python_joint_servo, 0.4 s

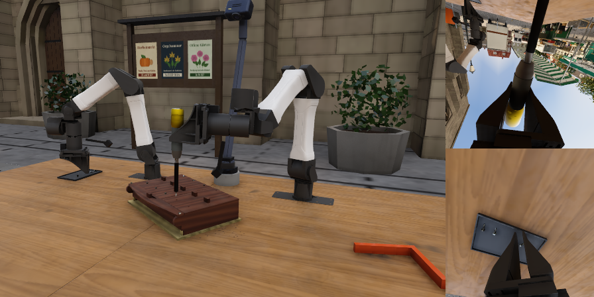R joints -66 10 115 53 90 -12, 159 -546 28, 2 -3 -100, 81 59 0, 12. L joints 24 -1 129 -42 37 1, 393 5 232, 23 -97 4, 97 23 3, 29. Camera 1119 433 368, -91 -37 -19, -38 93 1
right.servo_j([-1.156, 0.168, 2.014, 0.924, 1.566, -0.215])
right.gripper.move(0.012)
left.servo_j([0.413, -0.020, 2.254, -0.726, 0.649, 0.017])
left.gripper.move(0.029)

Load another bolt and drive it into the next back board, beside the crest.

right.servo_j([-1.100, 0.144, 2.044, 0.918, 1.566, -0.793])
left.gripper.move(0.024)
